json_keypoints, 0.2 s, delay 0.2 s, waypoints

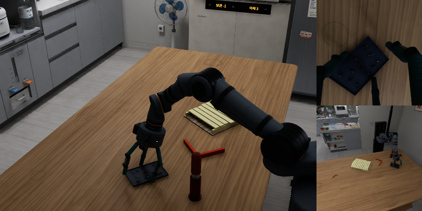R 702 -3 21, 21 24 -95, 63 71 32, 112. Base. Camera 189 992 945, 34 -80 -49, -92 -39 -2
{"arm": {"points": [677.1, -32.0, 135.2, 661.1, -50.6, 0.4, 743.8, 43.6, 42.4]}, "base": [0.0, 0.0, 0.000]}

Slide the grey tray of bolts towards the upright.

{"arm": {"points": [655.7, -55.8, 139.1, 641.2, -72.6, 6.0, 718.7, 16.0, 43.7]}}
